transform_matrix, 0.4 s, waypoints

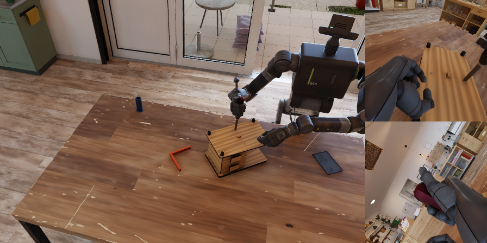R 432 -371 1116, 60 75 28, 76 -64 10, 0, tips 67 95 78, 21 34 82, 5 28 68, -11 27 64, -27 39 72. L 462 -284 970, -36 -65 -67, -87 49 0, 6, tips 17 -32 106, 18 -62 108, 6 -44 74, -10 -41 65, -21 -39 59. Base. Camera 1574 -375 2065, -70 -20 -69, -27 96 -1
right matrix: -0.252 0.760 0.598 0.432 -0.150 -0.642 0.752 -0.371 0.956 0.100 0.276 1.116; gripper: 0.000; thumb: 0.067 0.095 0.078; index: 0.021 0.034 0.082; middle: 0.005 0.028 0.068; ring: -0.011 0.027 0.064; little: -0.027 0.039 0.072
left matrix: -0.332 -0.870 -0.364 0.462 -0.583 0.493 -0.646 -0.284 0.741 -0.002 -0.671 0.970; gripper: 0.006; thumb: 0.017 -0.032 0.106; index: 0.018 -0.062 0.108; middle: 0.006 -0.044 0.074; ring: -0.010 -0.041 0.065; little: -0.021 -0.039 0.059
base: 0.000 0.000 0.000

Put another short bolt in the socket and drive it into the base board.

right matrix: -0.234 0.759 0.608 0.432 -0.158 -0.646 0.746 -0.372 0.959 0.078 0.271 1.110; thumb: 0.064 0.095 0.080; index: 0.021 0.033 0.075; middle: 0.005 0.030 0.061; ring: -0.011 0.028 0.059; little: -0.027 0.039 0.070
left matrix: -0.332 -0.870 -0.364 0.462 -0.584 0.493 -0.646 -0.284 0.741 -0.002 -0.671 0.970; gripper: 0.005; middle: 0.006 -0.043 0.073; ring: -0.010 -0.041 0.066
